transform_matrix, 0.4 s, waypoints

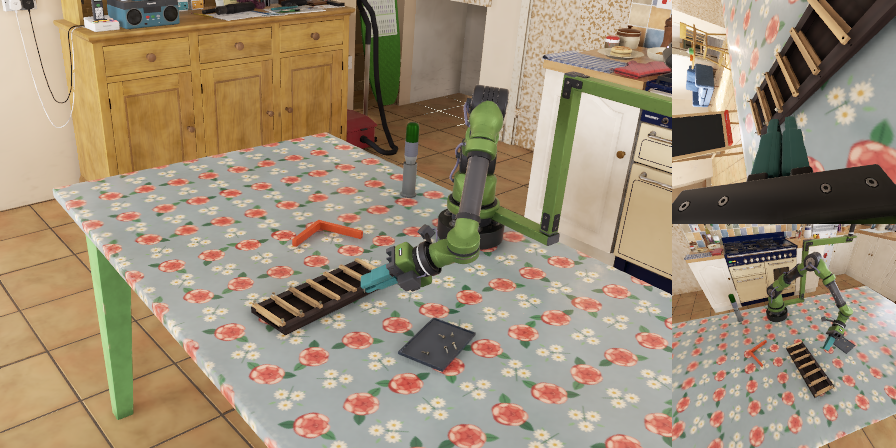R 459 159 84, 49 -67 -55, -67 12 -73, 6. Camera 1245 1129 814, -53 -73 -43, -82 58 2
matrix: -0.560 -0.668 0.490 0.459 -0.729 0.116 -0.674 0.159 0.394 -0.735 -0.552 0.084; gripper: 0.006

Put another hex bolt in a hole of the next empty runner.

matrix: -0.284 -0.789 0.545 0.467 -0.616 -0.285 -0.734 0.132 0.735 -0.544 -0.405 0.081; gripper: 0.000
